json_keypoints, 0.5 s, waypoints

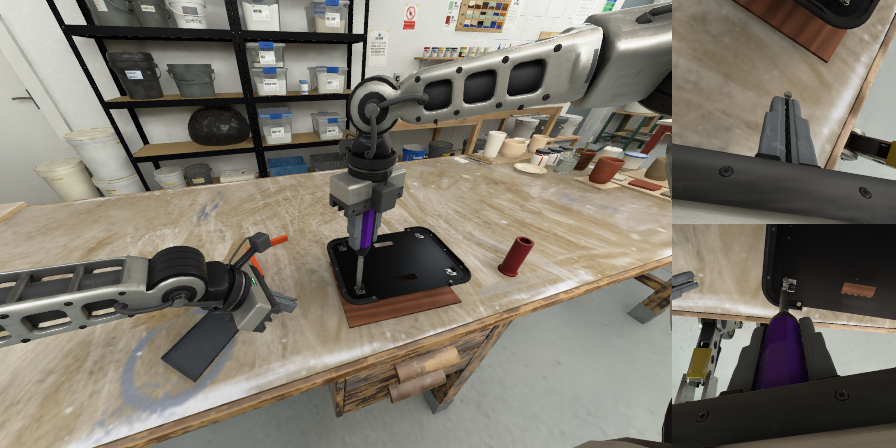R 404 -184 233, 0 1 -100, 26 -97 -1, 29. L 414 -38 99, 16 -61 -78, -97 -26 0, 2. Base. Head -20 35. Camera 123 -30 484, 77 -28 -57, -34 -94 0
{"right": {"points": [403.4, -184.9, 352.7, 397.2, -160.4, 232.9, 409.9, -207.4, 232.5]}, "left": {"points": [394.4, 34.3, 192.8, 403.4, -41.2, 99.4, 424.4, -35.6, 99.4]}, "base": [0.0, 0.0, 0.000], "head": [-0.351, 0.612]}

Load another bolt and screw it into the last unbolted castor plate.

{"right": {"points": [430.0, -208.2, 358.6, 417.7, -163.2, 247.6, 422.7, -181.8, 241.4]}, "left": {"points": [394.3, 34.5, 192.7, 404.1, -40.9, 99.3, 423.7, -35.6, 99.3]}, "base": [0.0, -0.1, 0.000], "head": [-0.349, 0.612]}
